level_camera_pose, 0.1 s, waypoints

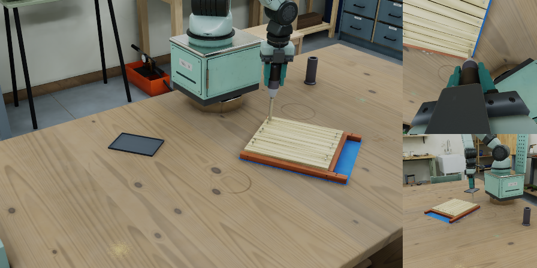R 226 606 1376, -2 100 2, -100 -2 -2, 36. Camera 778, 0 50 87, 100 0 0
R556651594498600502400498498036

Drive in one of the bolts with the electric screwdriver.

R557652594498600502400498498026
